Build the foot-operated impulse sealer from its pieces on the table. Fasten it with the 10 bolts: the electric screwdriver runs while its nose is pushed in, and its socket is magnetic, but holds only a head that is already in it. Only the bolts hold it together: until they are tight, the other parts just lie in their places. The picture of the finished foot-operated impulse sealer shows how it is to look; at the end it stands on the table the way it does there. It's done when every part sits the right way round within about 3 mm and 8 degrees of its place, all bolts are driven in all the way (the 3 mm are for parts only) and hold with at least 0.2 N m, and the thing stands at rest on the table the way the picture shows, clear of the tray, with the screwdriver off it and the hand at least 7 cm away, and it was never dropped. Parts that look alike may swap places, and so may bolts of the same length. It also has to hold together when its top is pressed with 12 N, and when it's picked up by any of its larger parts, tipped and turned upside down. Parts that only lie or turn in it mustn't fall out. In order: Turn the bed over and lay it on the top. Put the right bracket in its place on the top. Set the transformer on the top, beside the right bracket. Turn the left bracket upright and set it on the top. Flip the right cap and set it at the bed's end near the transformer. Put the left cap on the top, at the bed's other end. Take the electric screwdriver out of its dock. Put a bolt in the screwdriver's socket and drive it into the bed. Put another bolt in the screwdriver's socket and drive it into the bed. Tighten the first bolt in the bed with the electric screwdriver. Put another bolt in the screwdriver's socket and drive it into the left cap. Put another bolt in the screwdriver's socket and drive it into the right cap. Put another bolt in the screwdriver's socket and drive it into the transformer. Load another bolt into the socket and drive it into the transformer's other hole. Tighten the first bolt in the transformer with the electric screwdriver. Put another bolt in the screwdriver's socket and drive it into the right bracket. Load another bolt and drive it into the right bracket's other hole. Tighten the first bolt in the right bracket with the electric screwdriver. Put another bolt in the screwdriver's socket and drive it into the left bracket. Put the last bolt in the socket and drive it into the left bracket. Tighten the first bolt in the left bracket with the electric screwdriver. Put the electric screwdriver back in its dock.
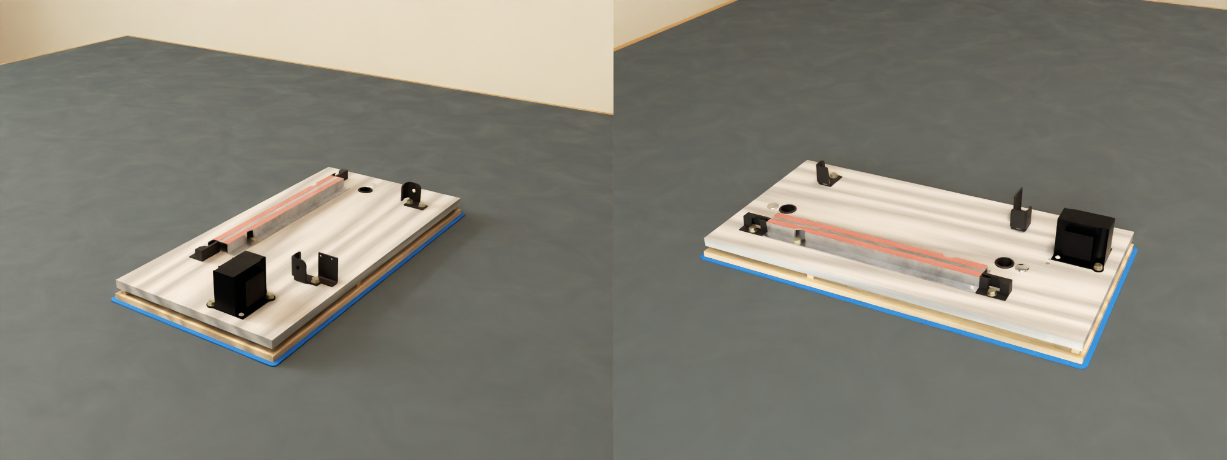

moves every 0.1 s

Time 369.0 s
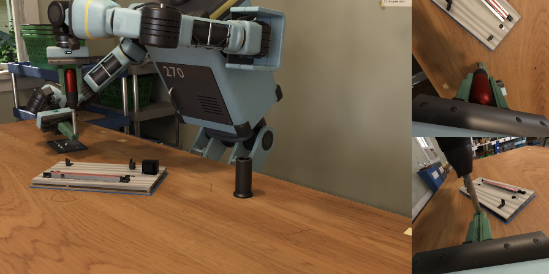C515 R403588560567535435430501428002e379573672 L403555560500600500404500471033e471509525

L500499500500482500500
L500499500500482500500
L500499500500481500500
L500498500500481500500
L500498500500481500500
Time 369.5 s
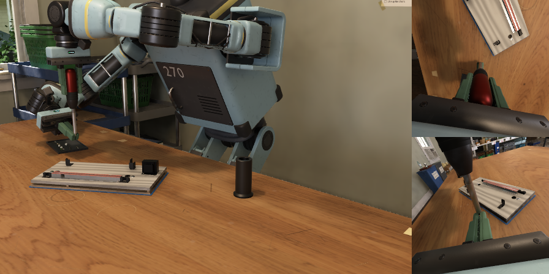C515 R403588560567535435430501428002e379573672 L403555560500600500421500439033e471509525

L500499500500486500500
L500499500500493500500
hold
hold
hold
Le499512500
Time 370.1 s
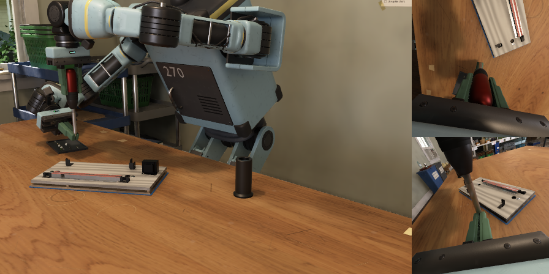C515 R403588560567535435430501428001e379573672 L403555560500600500427500432033e471508525

hold
hold
hold
hold
hold
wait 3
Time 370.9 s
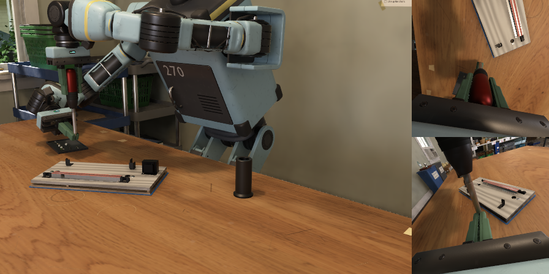C515 R403588560567535435430501428001e379572672 L403555560500600500427500432033e471512525

hold
hold
hold
hold
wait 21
L500500500
